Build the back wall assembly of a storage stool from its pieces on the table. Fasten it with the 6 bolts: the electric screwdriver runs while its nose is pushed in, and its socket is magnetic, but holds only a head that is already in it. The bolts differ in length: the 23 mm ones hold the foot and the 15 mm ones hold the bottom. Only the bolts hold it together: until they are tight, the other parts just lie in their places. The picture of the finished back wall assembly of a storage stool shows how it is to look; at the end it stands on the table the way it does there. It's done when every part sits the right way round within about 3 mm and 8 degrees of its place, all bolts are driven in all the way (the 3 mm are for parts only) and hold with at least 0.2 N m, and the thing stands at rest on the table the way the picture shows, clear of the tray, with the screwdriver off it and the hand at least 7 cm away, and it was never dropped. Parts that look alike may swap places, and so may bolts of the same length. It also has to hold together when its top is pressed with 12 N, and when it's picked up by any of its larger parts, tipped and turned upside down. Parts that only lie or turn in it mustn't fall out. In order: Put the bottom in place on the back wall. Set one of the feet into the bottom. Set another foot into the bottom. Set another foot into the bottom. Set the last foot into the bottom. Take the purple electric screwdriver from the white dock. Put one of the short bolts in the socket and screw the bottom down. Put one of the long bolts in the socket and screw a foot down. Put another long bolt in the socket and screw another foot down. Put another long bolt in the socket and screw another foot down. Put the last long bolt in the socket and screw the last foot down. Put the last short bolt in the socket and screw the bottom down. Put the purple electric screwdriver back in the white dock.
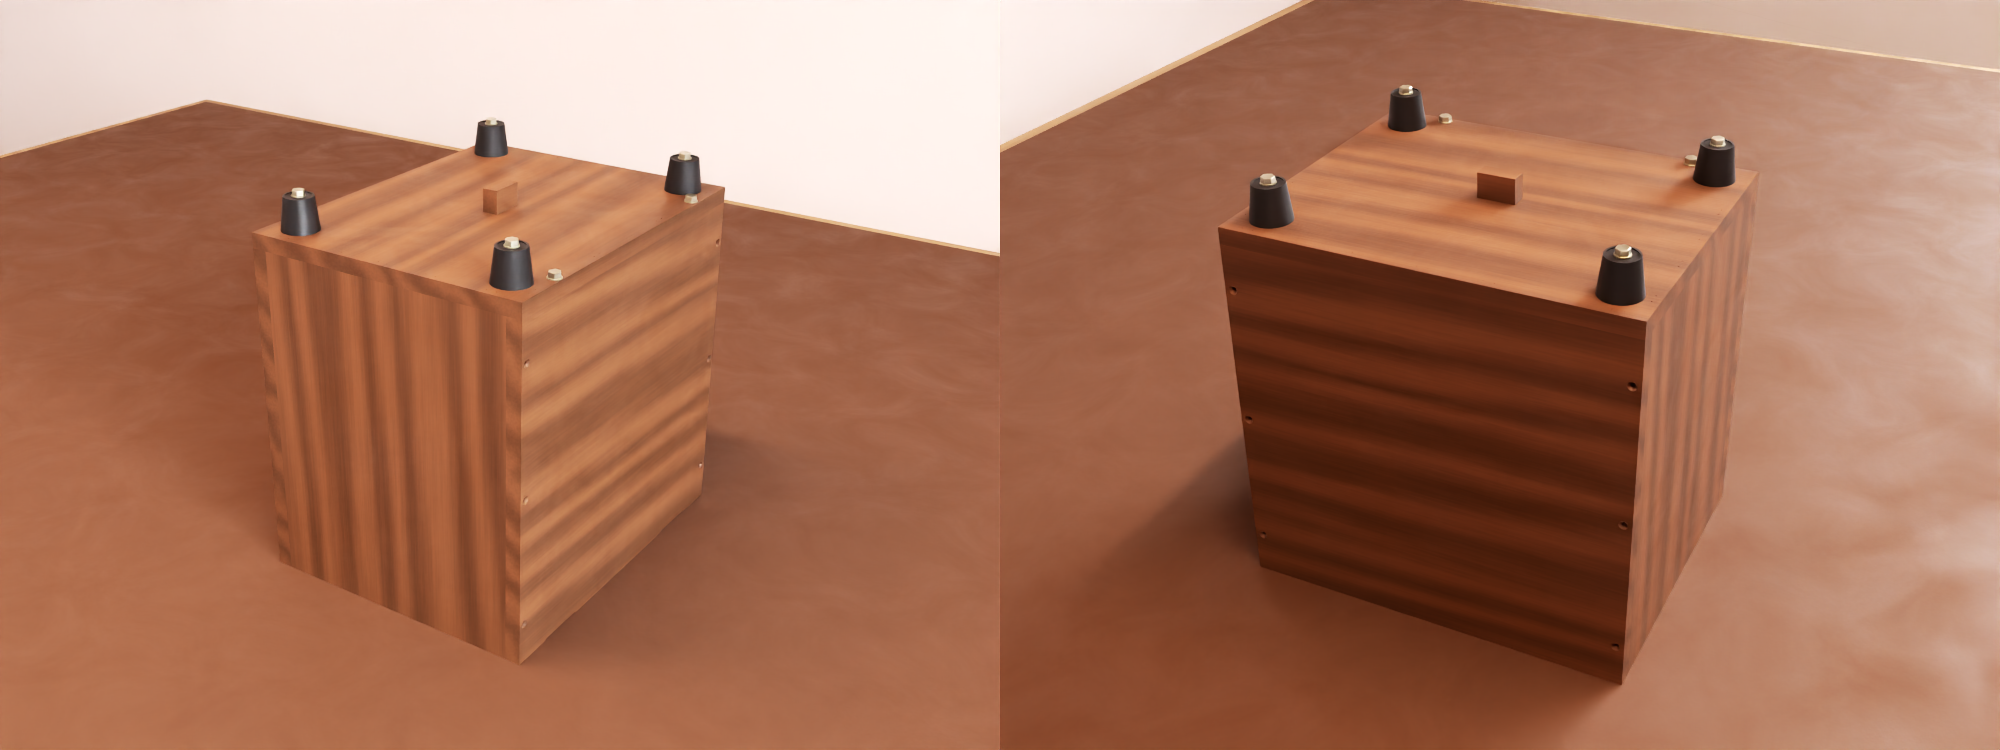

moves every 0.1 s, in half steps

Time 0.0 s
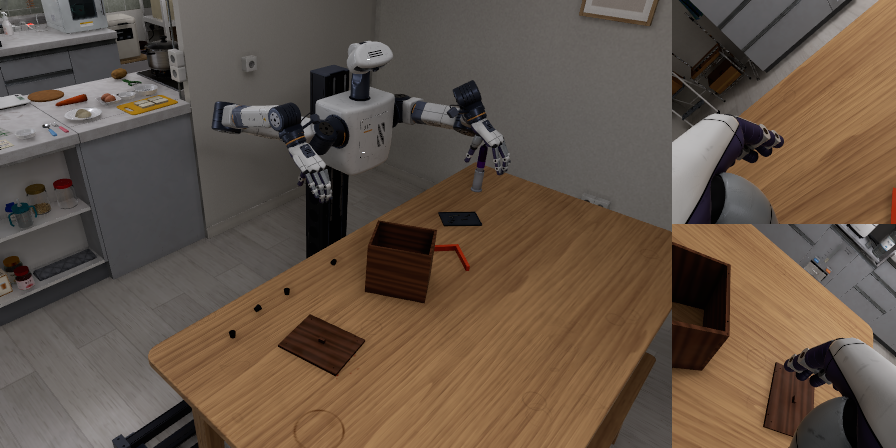C532 R487686591500600500571500430096t515488623i521606624m504606625r487607622l472604602e415661663 L619681627500600500429500570096t515512623i521394624m504394625r487393622l472396602e625677711

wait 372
R500502500 L500502500
Re497488504
hold
Re497476506
Re497474506
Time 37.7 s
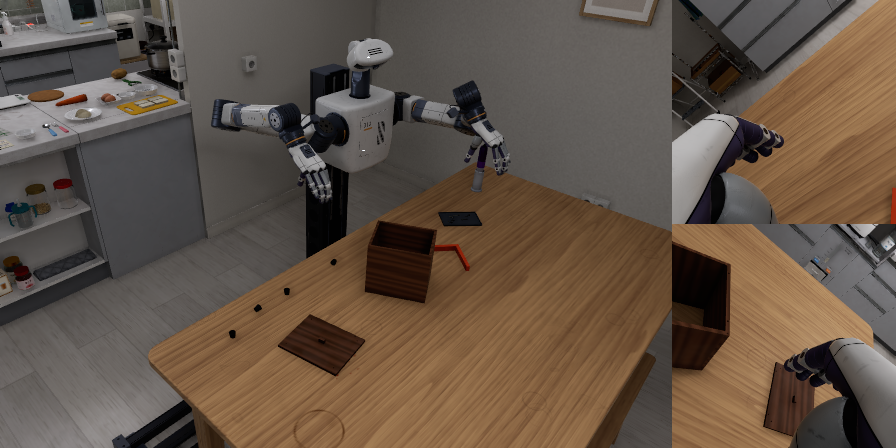C532 R487686591500600500571500430096t515488623i521606624m504606625r487607622l472604602e414659664 L619681627500600500429500570096t515512623i521394624m504394625r487393622l472396602e625676711

Re495468507
Re496470505
Re497466506
Re497462506 Le508488507
Re497458506 Le508486507
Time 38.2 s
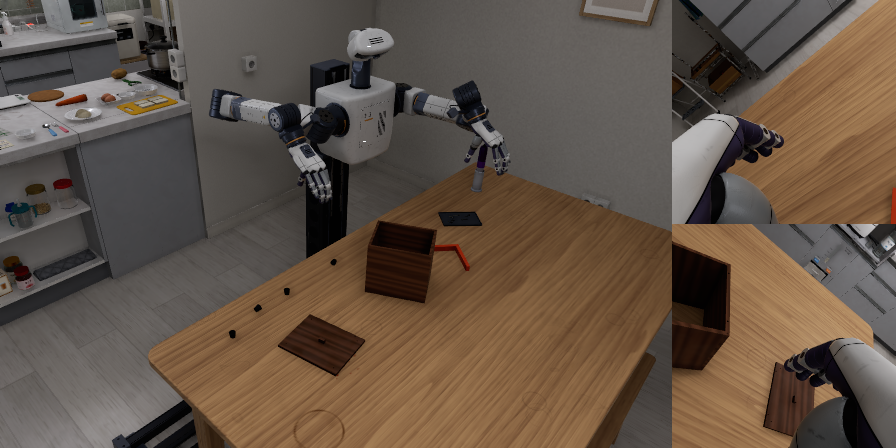C532 R487686590500600500571500430096t515488623i521606624m504606625r487607622l472604602e413650665 L619681627500600500428500570096t515512623i521394624m504394625r487393622l472396602e627673712

Re496456505 Le508484507
Re497454504 L500502500e508484507
Re497454504 Le506484508
Re498452501 Le506482508
Re500454500 Le505482509
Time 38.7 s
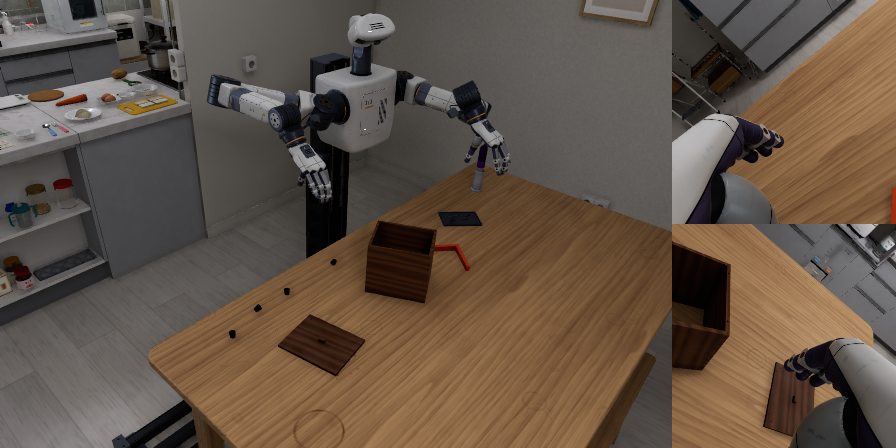C532 R487686590500600500571500430096t515488623i521606624m504606625r487607622l472604602e413639666 L619681627500600500429500570096t515512623i521394624m504394625r487393622l472396602e629669714

Re499454498 Le505482509
Re501456497
Re501456497 Le504482507
Re500460496 L500500500
Re502462495
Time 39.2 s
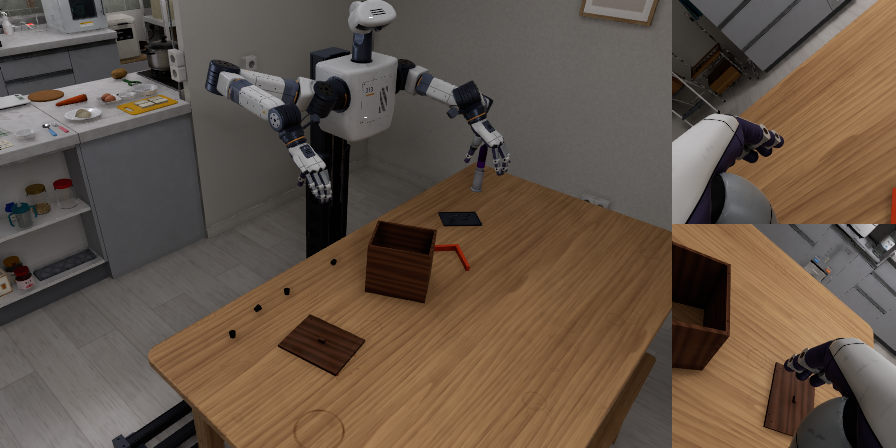C532 R487686591500600500571500430096t515488623i521606624m504606625r487607622l472604602e413628665 L619681627500600500429500570096t515512623i521394624m504394625r487393622l472396602e630664716

Re502466495
Re502470495
R500498500e500474496 L500498500
hold
Re501484497
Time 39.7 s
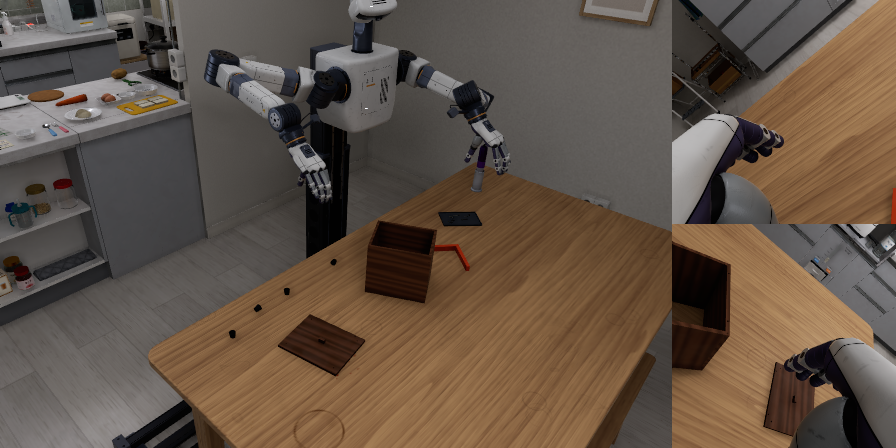C532 R487686591500600500571500430096t515488623i521606624m504606625r487607622l472604602e413621664 L619681627500600500429500570096t515512623i521394624m504394625r487393622l472396602e630661717

hold
hold
hold
R500498500
hold
hold
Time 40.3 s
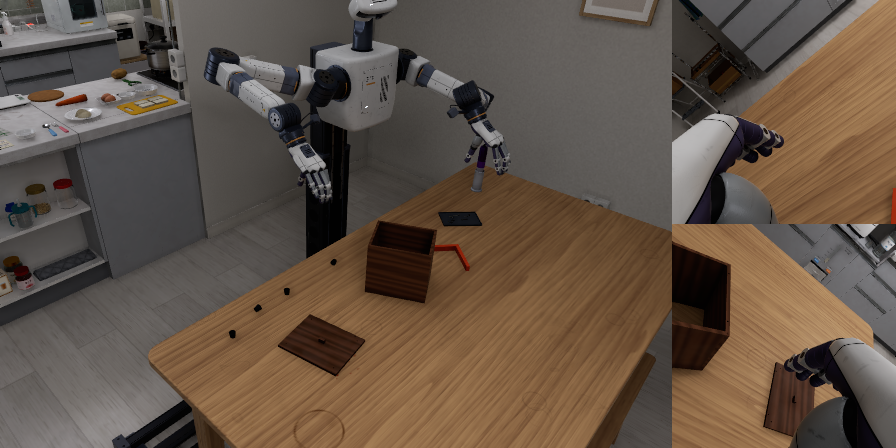C532 R487686591500600500571500430096t515488623i521606624m504606625r487607622l472604602e413620664 L619681627500600500429500570096t515512623i521394624m504394625r487393622l472396602e630660718

hold
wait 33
B500498499
B500491495
B500482490
B501472485
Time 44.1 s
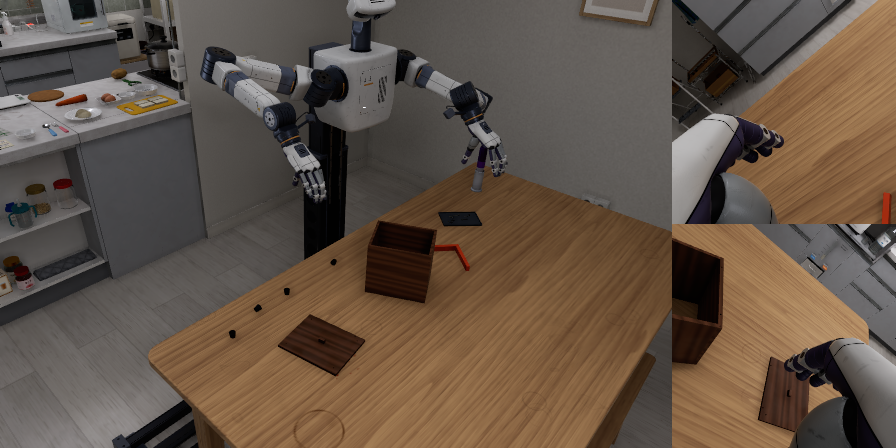C532 R482685588500600500570500429096t515488623i521606624m504606625r487607622l472604602e409620663 L614681622500600500430500571096t515512623i521394624m504394625r487393622l472396602e627660713

B502464481
B502456476
B503449472
B505443469
B506439467
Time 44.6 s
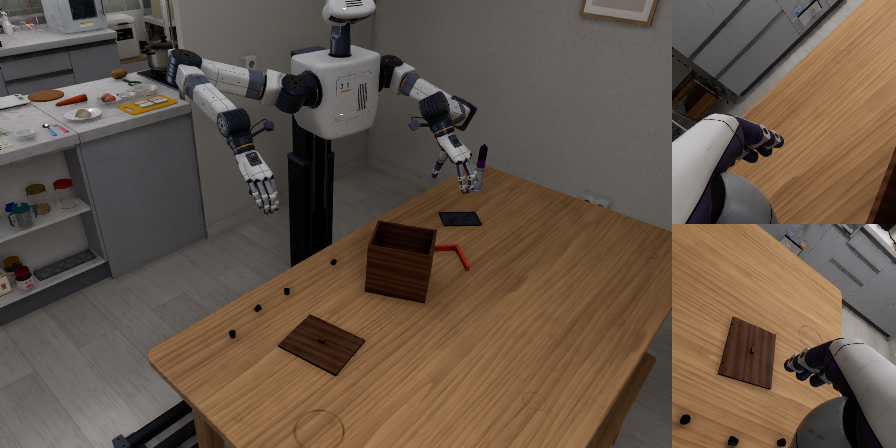C532 R448686572500600500563500422096t515488623i521606624m504606625r487607622l472604602e386620655 L583681593500600500437500578096t515512623i521394624m504394625r487393622l472396602e607660685

B508434465
B511432463
B513431463
B514432463
B516433463
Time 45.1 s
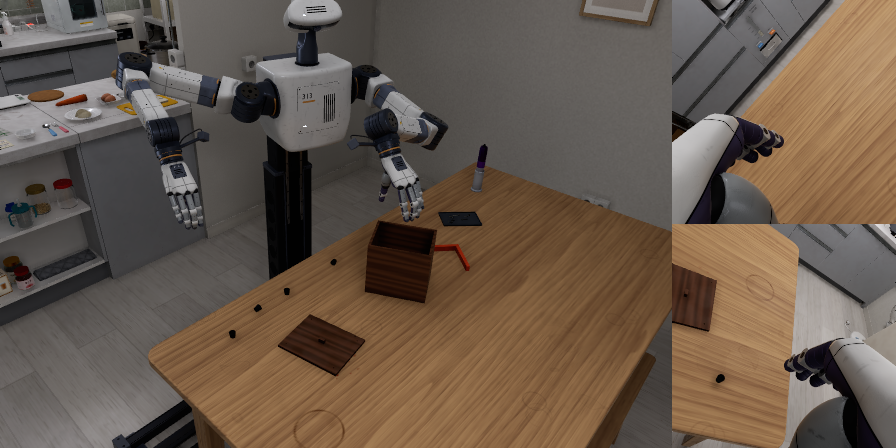C532 R402686553500600500551500414096t515488623i521606624m504606625r487607622l472604602e352620644 L538681555500600500449500586096t515512623i521394624m504394625r487393622l472396602e576660644

B517436464
B518439466
B518445469
B517452472
B516459476
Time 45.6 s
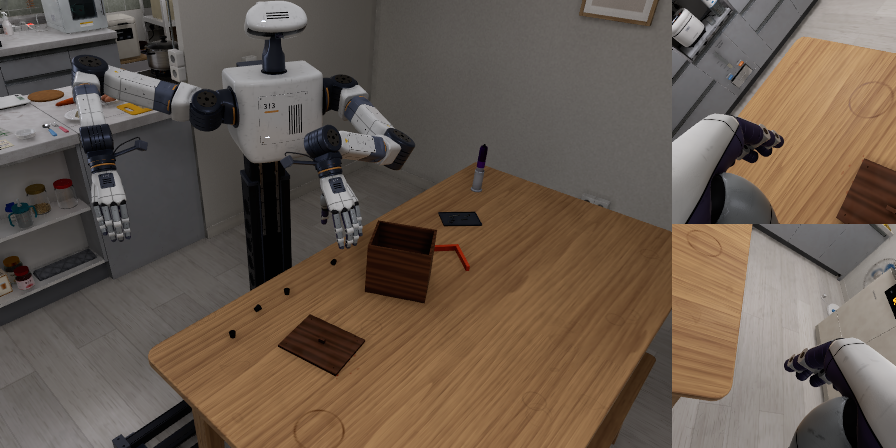C532 R363686539500600500541500409096t515488623i521606624m504606625r487607622l472604602e324620635 L499681524501600500459500591096t515512623i521394624m504394625r487393622l472396602e546660608

B514467480
B511474485
B508482490
B504490494
hold
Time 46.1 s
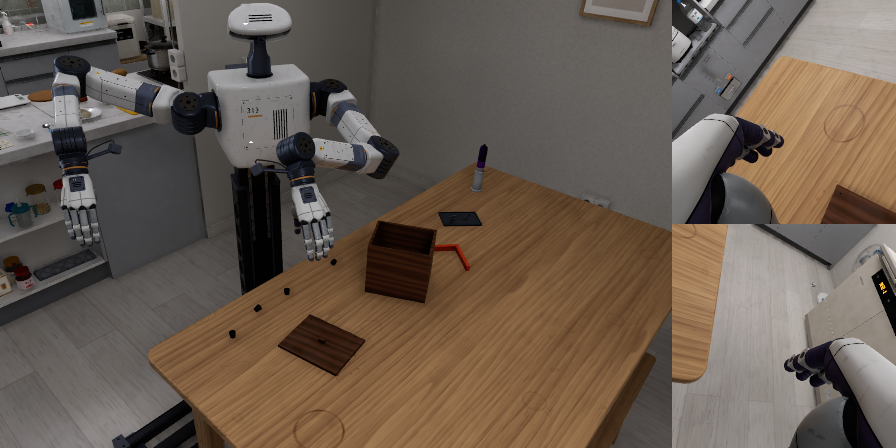C532 R350686534500600500537500407096t515488623i521606624m504606625r487607622l472604602e312620632 L485681514501600500463500593096t515512623i521394624m504394625r487393622l472396602e533660593

hold
hold
hold
hold
hold
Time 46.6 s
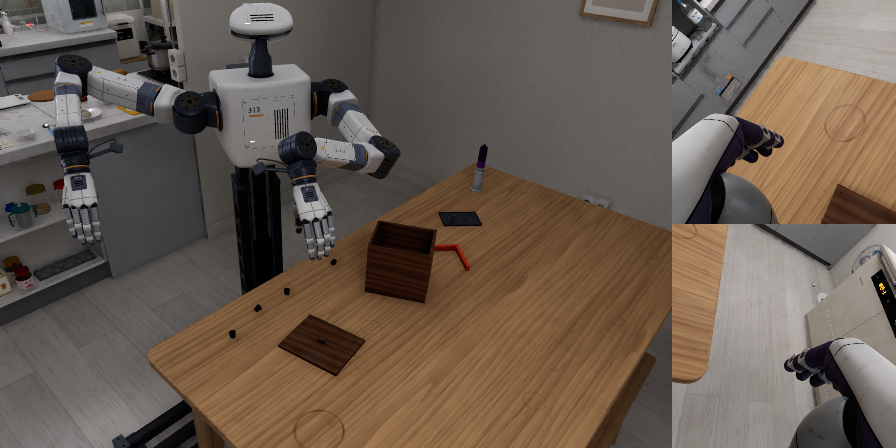C532 R351686535500600500537500407096t515488623i521606624m504606625r487607622l472604602e313620632 L485681515500600500463500593096t515512623i521394624m504394625r487393622l472396602e533660593

hold
hold
hold
hold
hold
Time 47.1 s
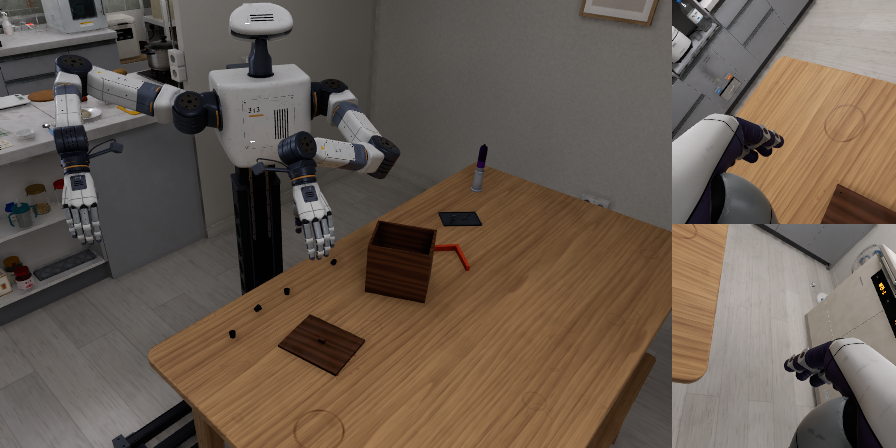C532 R351686535500600500537500407096t515488623i521606624m504606625r487607622l472604602e313620632 L485681515500600500463500593096t515512623i521394624m504394625r487393622l472396602e533660593

hold
hold
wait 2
R498500501
L498500501
hold
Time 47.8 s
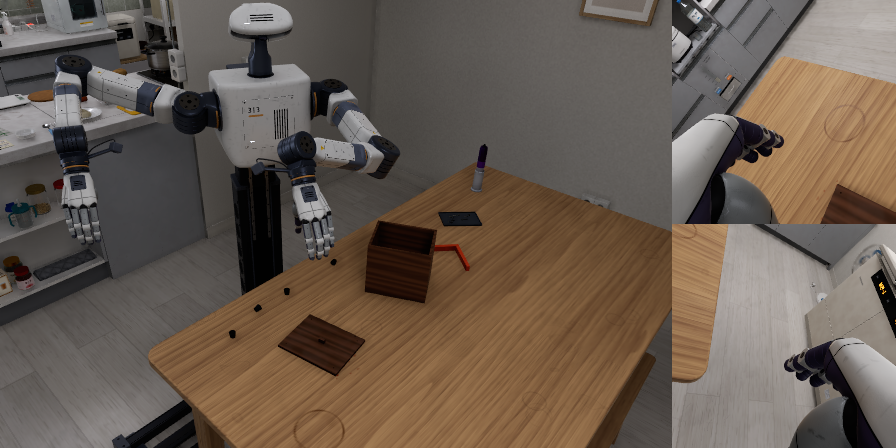C532 R350686535500600500537500407096t515488623i521606624m504606625r487607622l472604602e313620632 L485681515500600500463500593096t515512623i521394624m504394625r487393622l472396602e533660593

Lm500502500
Li498500500m500519499r500511501l500502501
Li496500500m500544485r500542494l502524507
Li495500500m501554462r502563467l506554496
Lm502539457r503549448l507560468
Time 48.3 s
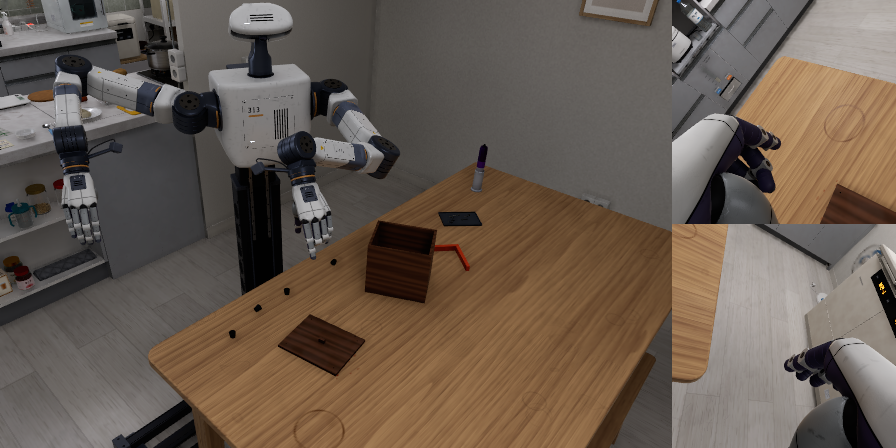C532 R350686535500600500537500407096t515488623i521606624m504606625r487607622l472604602e313620632 L485681515500600500463500593076t515512623i517395624m505448598r489451601l476439605e533660593

Li498500500m502516470l505537455
Lm501504488r501503481l501510466
Lm500501494l500500486
Lm500500496r500500498l500498495
Lm500500497r500499496l500499497
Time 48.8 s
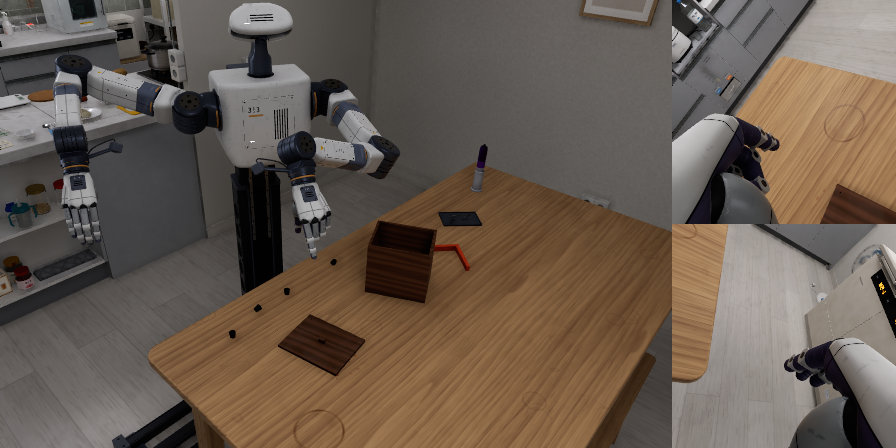C532 R350686535500600500537500407096t515488623i521606624m504606625r487607622l472604602e313620632 L485681515500600500463500593072t515512623i515394624m506456576r490460570l479462562e533660593

hold
Lr500500498
Lr500500499
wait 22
R501500497 L500504500t500491502i500508502
R503500489501496497500 L503512501500496500500t500488501i500511501
R509500477503490496500 L504524500500492500500t500487501i500513501
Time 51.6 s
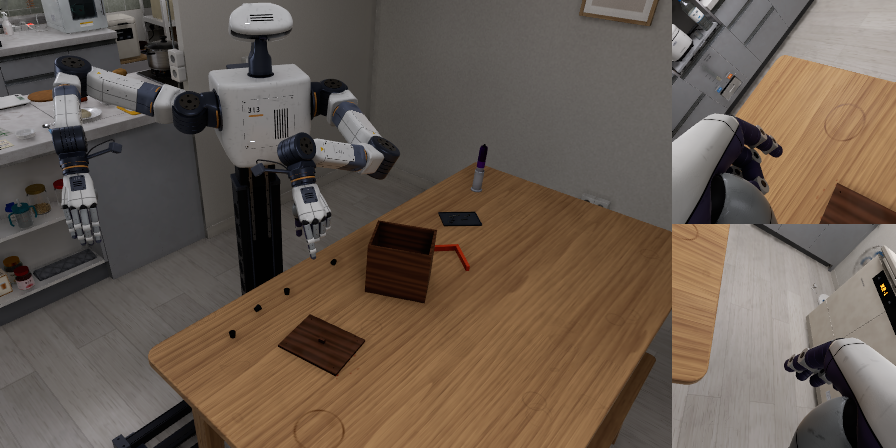C532 R351686534501600501539500408096t515488623i521606624m504606625r487607622l472604602e312620631 L486682515500600500462500592057t515502625i515405625m506456575r490460566l478461560e533661593

R514500461503484494500 L507542501500488500500t500491497i500512493
R521500446505478493500 L509562500500484500500t500491492i500512487
R527500427506470490500 L513584502500478500500t500488484i500511484
R532504415507464487500 L514594502500474500500t501490485i501510489
R533516413509462486500 L513602504500472500500t501489490i501510495e490546512
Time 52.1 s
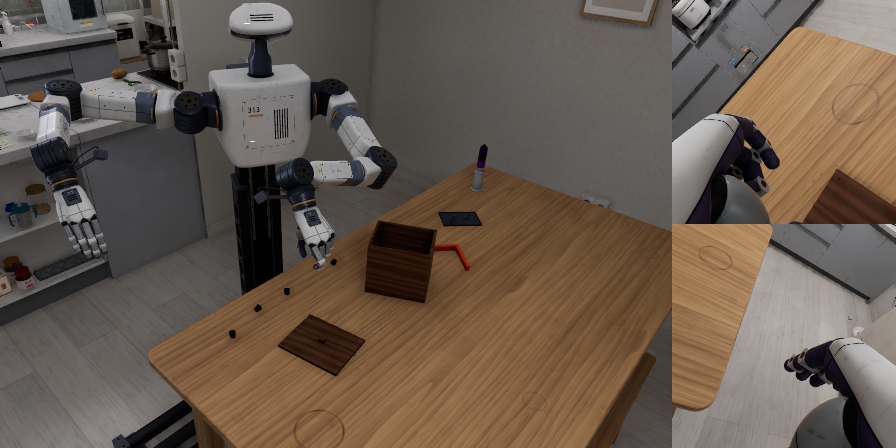C532 R357686518508599507559500419096t515488623i521606624m504606625r487607622l472604602e311631613 L488700516500600500446500584030t516485609i516425608m506456575r490460566l478461560e532670595

R532530418511462487500 L516602505500470500500t499497499i500501500m500500499l501500499
R530542428511462487500 L519604506500470500500t500490497i501508497m500500497r500500497l501500497
R527548439510464488500 L519608506500470500500t501484495i502514494m500500497
R521550450509470491500 L519608506500470500500t502483494i503514494m500500497r500500497l501500497
R515546463506478495500 L517606507500470500500t501490497i501508498m500500497r500500497l501500497e477540512
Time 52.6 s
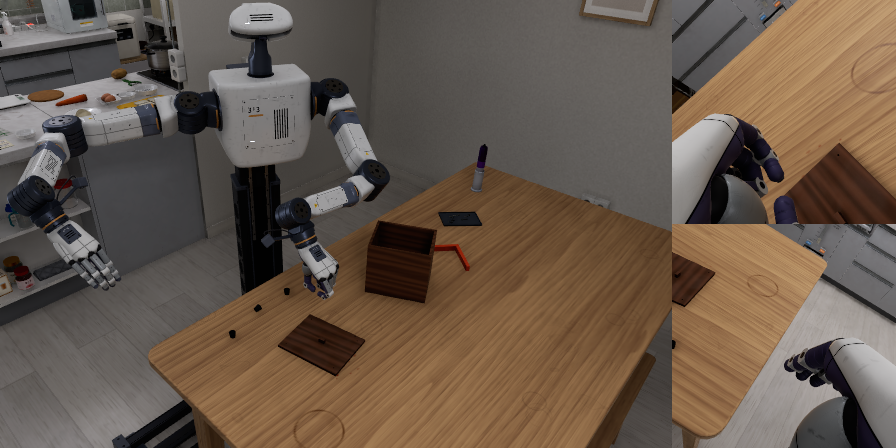C532 R364696503514597518579500439096t515488623i521606624m504606625r487607622l472604602e320647587 L492724517500600500428500570005t517467603i519439603m506456571r490460563l479461557e528682599

R508534476505486497500 L514600509499474498500t500509503i498490505m500500502r500500502l500500502
R502520487502490499500 L510592506499478498500m500500502r500500502l500500502
R500508496 L510586502500482500500m500500502
L508574498500488500500m500500502r500500502l500500502
L506558499500492500500
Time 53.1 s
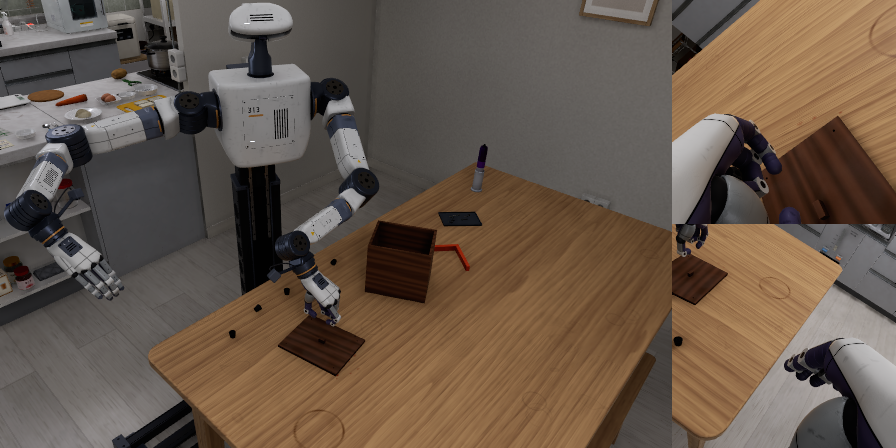C532 R365701500514597521584500445096t515488623i521606624m504606625r487607622l472604602e324652580 L495748517500600500417500555019t517476606i517429608m506457573r490460565l479461559e521690601

L503542501
L501526502
L501514502
L500506500
hold
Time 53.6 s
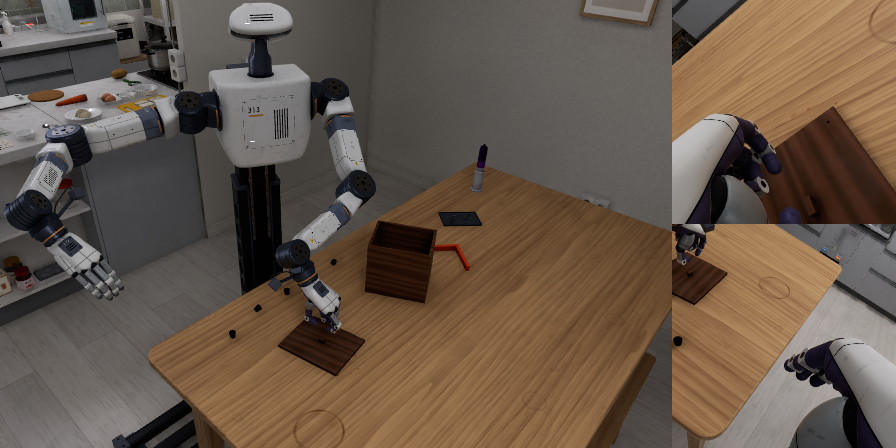C532 R365701500514597521584500445096t515488623i521606624m504606625r487607622l472604602e324652581 L495753518500600500416500554019t517476606i517429608m506456574r490460566l479461560e518692602

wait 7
L500502500
L501508502
L499518503
L499532503e495502498
L496542502e493496495
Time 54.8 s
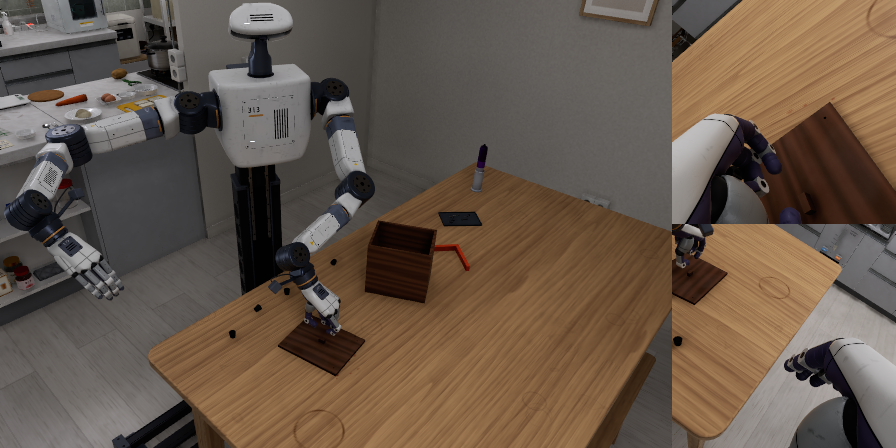C532 R365701500514597521584500445096t515488623i521606624m504606625r487607622l472604602e324652581 L495757518500600500416500555019t517476606i517429608m506456574r490460566l479461560e517693602

L498544501e492494493
L498538501e490494494
L501532502
L500522500e492496497
L501516502
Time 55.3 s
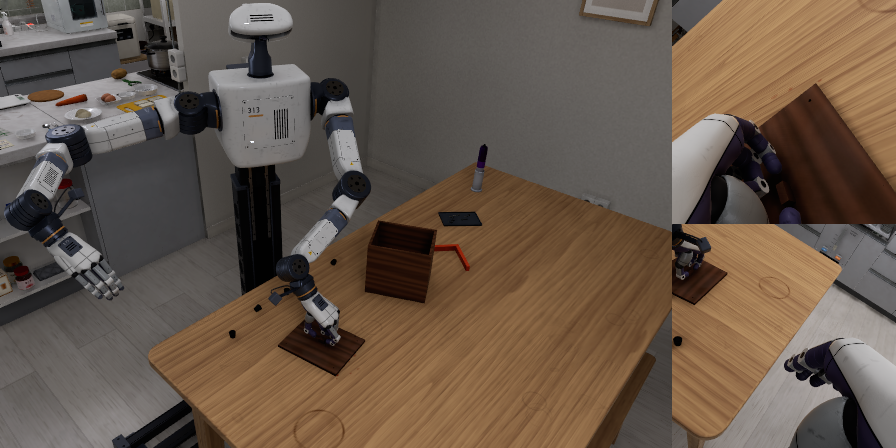C532 R365701500514597521584500445096t515488623i521606624m504606625r487607622l472604602e323652581 L495766518500600500416500554019t517476606i517429608m506456574r490460566l479461560e515692601

L502508499
L500504500
hold
hold
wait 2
Lt501495500i501505500
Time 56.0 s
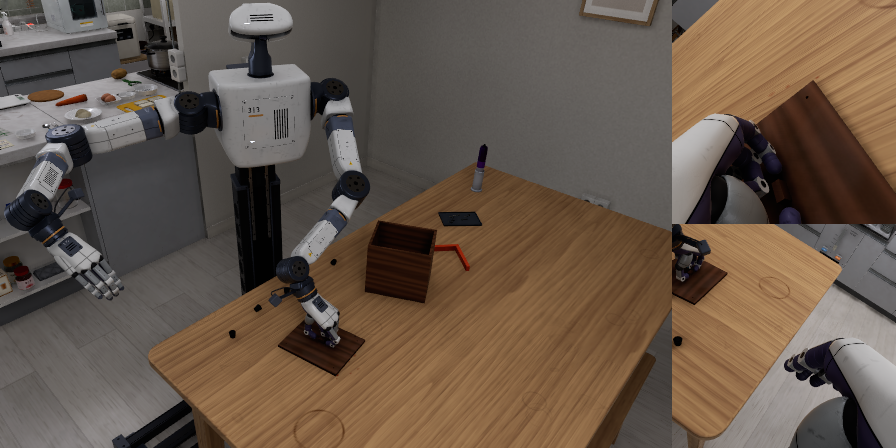C532 R365701500514597521584500445096t515488623i521606624m504606625r487607622l472604602e324652581 L495767518500600500416500555019t517476606i517429608m506456574r490460566l479461560e515692600

hold
L501502497t500496500
Lt499500500i500502499r500500499
Lt500497499i501504498m500500498r500500497l500500498
Lt500493497i501507496m500500497
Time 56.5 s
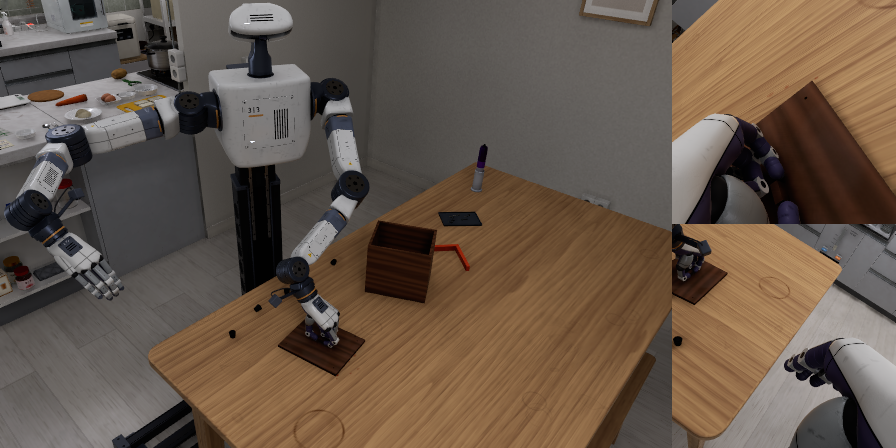C532 R365701500514597521584500445096t515488623i521606624m504606625r487607622l472604602e324652581 L495767518500600500416500555009t517470606i518436606m506456573r490460564l479461559e514692600

Lt501494498i501506498m500500497r500500497l501500497
Lt501495498i501505498m500500497r500500497l501499497
Li501505499m500500497r500500497
Lt501494498i501506498m500500497r500500497l500500498
Lt500493498i500507498m500500497r500500497l500500498
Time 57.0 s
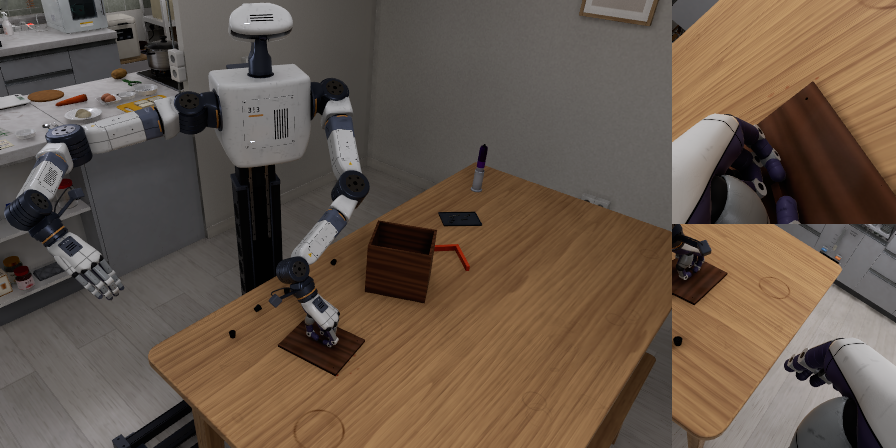C532 R365701500514597521584500445096t515488623i521606624m504606625r487607622l472604602e324652581 L495767518500600500416500555006t518468605i519438606m506456568r491460560l479460555e514692600

Lm500500497l500500498
Lt501492497i501508497m500500497r499499498l500499498
L501502502m500500497l500499498
Lm500499498r500499499
Lr500499499l500499499
Lm500499499r500499499
Lr500499499
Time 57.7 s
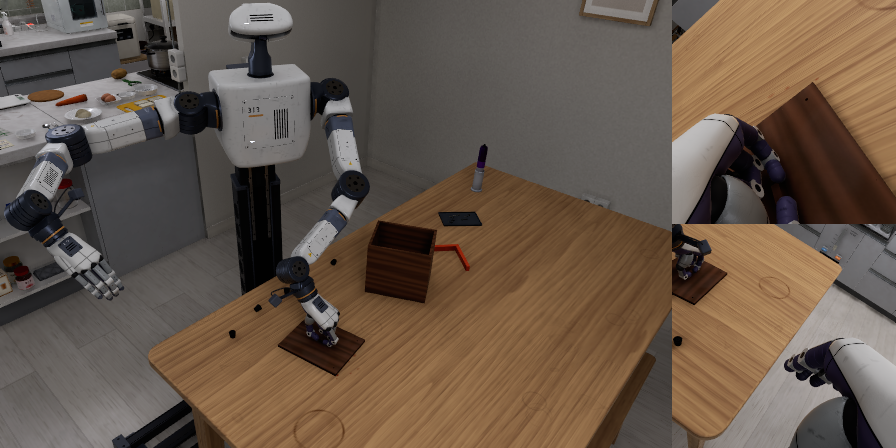C532 R365701500514597521584500445096t515488623i521606624m504606625r487607622l472604602e323652581 L495767518500600500416500555006t517467606i518439607m506455563r490458556l479458551e514692600

Lr500499499
Lr500499499
hold
hold
hold
hold
hold
hold
hold
hold
hold
hold
hold
hold
hold
Lt501493497
hold
hold
hold
hold
hold
hold
hold
hold
hold
Lt500493497
hold
hold
Li502508496
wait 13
L500500500
L498494501
L498488501
L500478500
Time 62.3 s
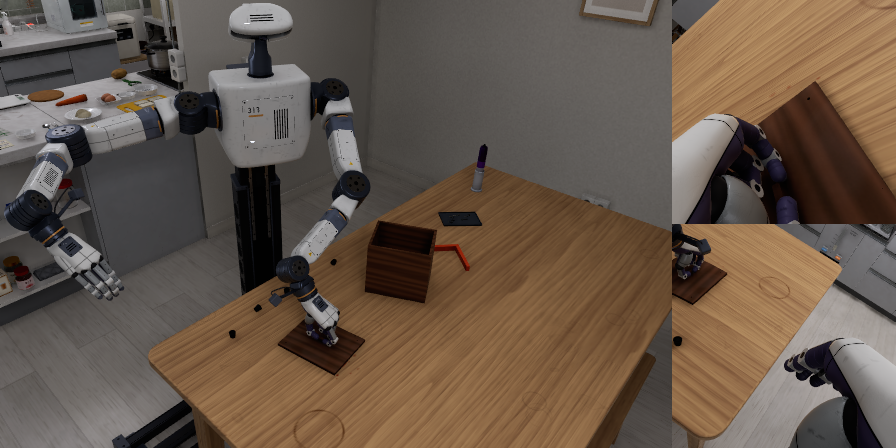C532 R365701500514597521584500445096t515488623i521606624m504606625r487607622l472604602e324652581 L495766518500600500416500554006t517468606i519439607m506455563r490457556l478458551e515692600

L500468500
L501460502500504500500
L503456505500510500500t501493497
L509450509500516500500
L514446513500522500500e564480510
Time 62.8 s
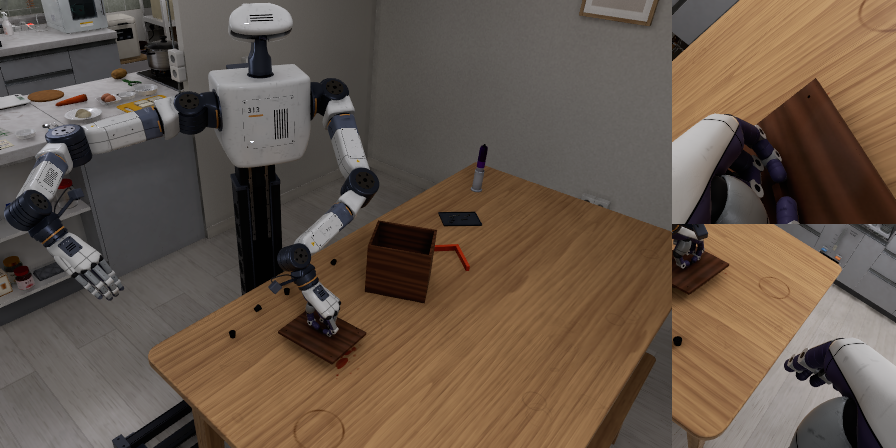C532 R365701500514597521584500445096t515488623i521606624m504606625r487607622l472604602e324652581 L496756519501600500420500559006t517468606i519439607m506455563r490457556l478458551e523689601

L516444518500528500500
L518444522500534500500
L522444525500540500500
L525446526501544502500
L528448528501546502500e581462534
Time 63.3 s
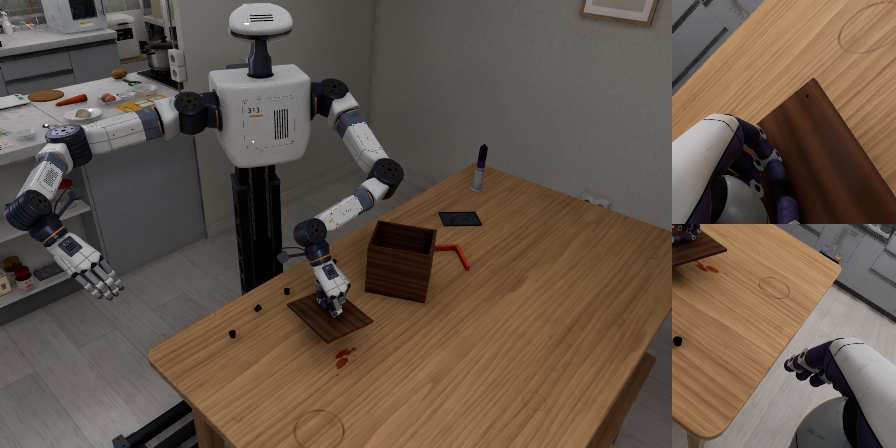C532 R365701500514597521584500445096t515488623i521606624m504606625r487607622l472604602e323652581 L500744524501600499438501578006t518468606i519439607m506455563r490457556l478458551e542683607

L526448529501548502500
L527446531500548500500
L525446530500548500500
L526446529500546500500
L525450530501546502500
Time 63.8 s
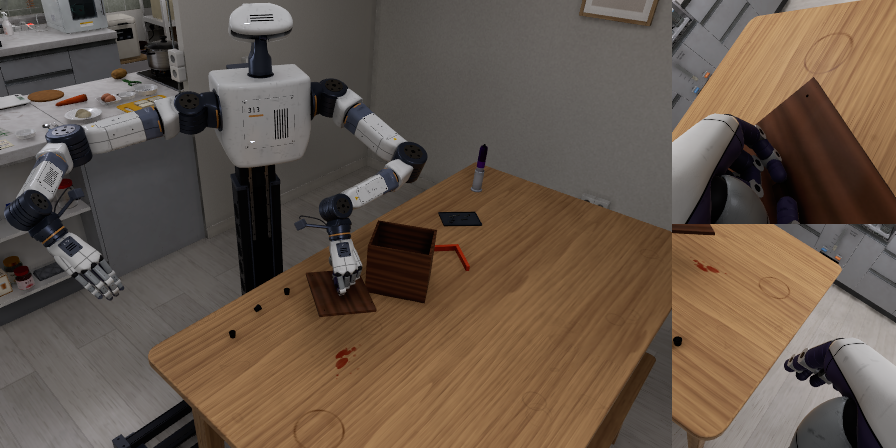C532 R365701500514597521584500445096t515488623i521606624m504606625r487607622l472604602e323652581 L507729532501600499478501598006t518468606i519439607m506455563r490457556l478458551e559674617

L527450531501546502500
L528452533500548500500e551454546
L531458533500548500500
L531466538500548500500
L535472541501548502500t501492496
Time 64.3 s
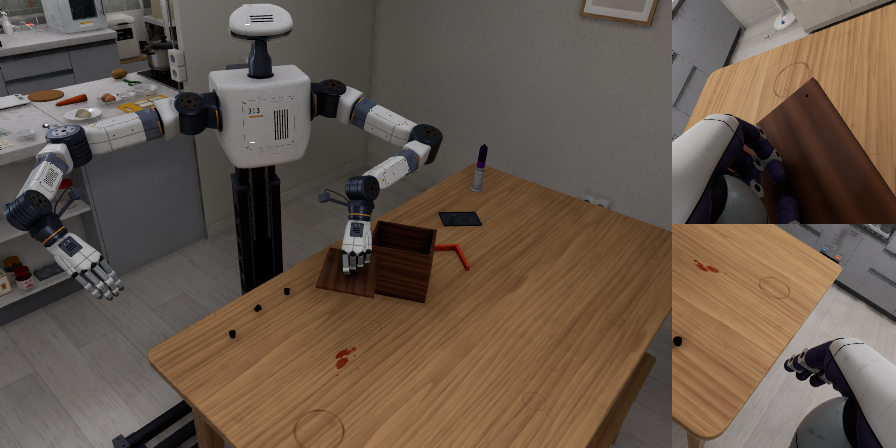C532 R365701500514597521584500445096t515488623i521606624m504606625r487607622l472604602e323652581 L514720539501600499515500599006t518468606i519439607m506455563r490457556l478458551e571664629

L536476542501546502500
L538482543502546499500
L538488548502548499500
L541492548500548500500
L540492547501548502500
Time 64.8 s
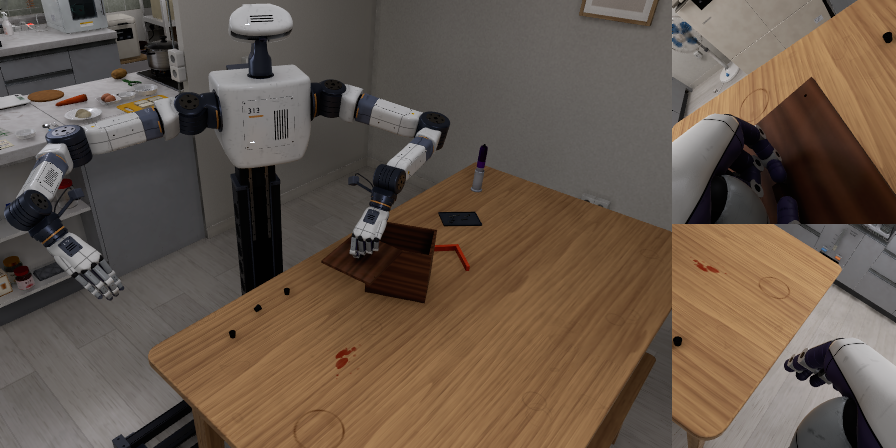C532 R365701500514597521584500445096t515488623i521606624m504606625r487607622l472604602e323652581 L523715551501600500553500585006t518468606i519439607m506455563r490457556l478458551e578659642

L540494547500548500500
L542494546500548500500
L545494547500548500500e509492529
L545494547502548499500
L545492547502548499500
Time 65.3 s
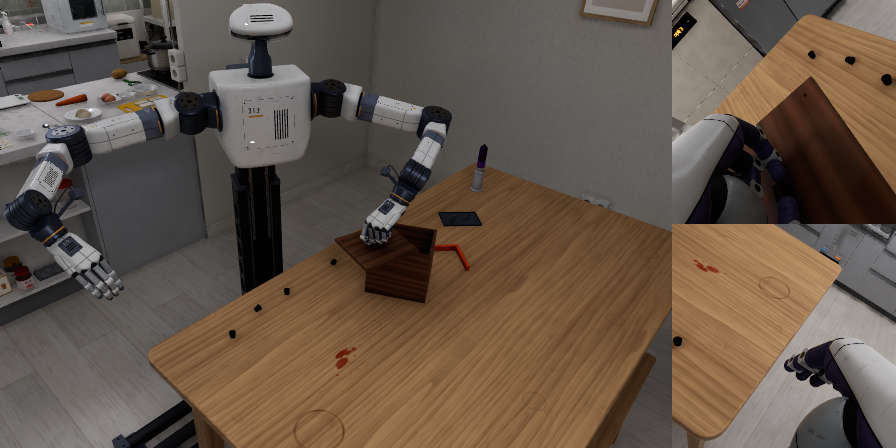C532 R365701500514597521584500445096t515488623i521606624m504606625r487607622l472604602e323652581 L533713562500600499582500557006t518468606i519439607m506455563r490457556l478458551e581658651

L543494548502548499500
L544494549500548500500
L544494549500548500500
L542494550502548499500
L542492550502548499500
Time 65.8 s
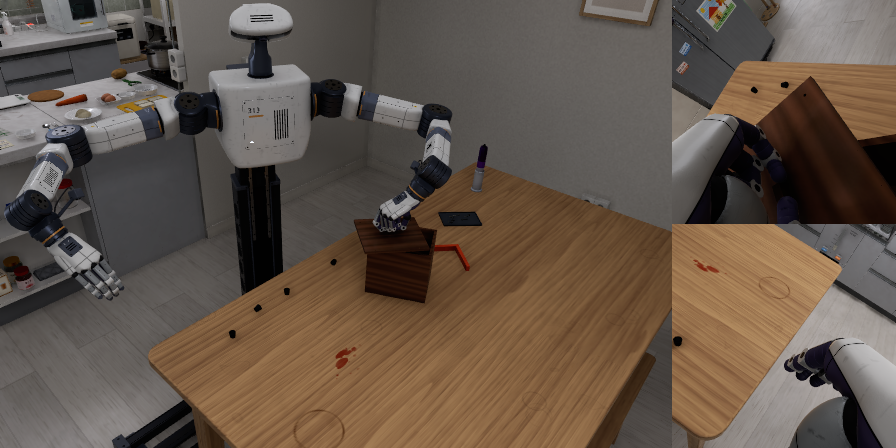C532 R365701500514597521584500445096t515488623i521606624m504606625r487607622l472604602e323652581 L544712574500600499598500520006t518468606i519439607m506455563r490457556l478458551e582657656

L540494547502546499500
L537498544502542499500t501491496i501509496
L531506538502536499500e501492502
L526512532502530499500
L522518525502524499500
